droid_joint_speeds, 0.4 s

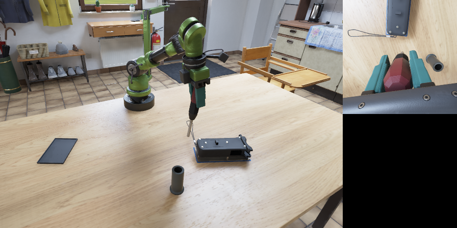R joints 15 59 -90 58 17 142 15, 371 -352 260, 14 11 -98, 59 -81 0, 34. Camera 453 -982 584, -22 83 -52, 96 28 3

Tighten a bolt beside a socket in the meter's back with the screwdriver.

[-0.22, 0.23, -0.46, 0.32, 0.53, -0.08, 1.21, 1.00]
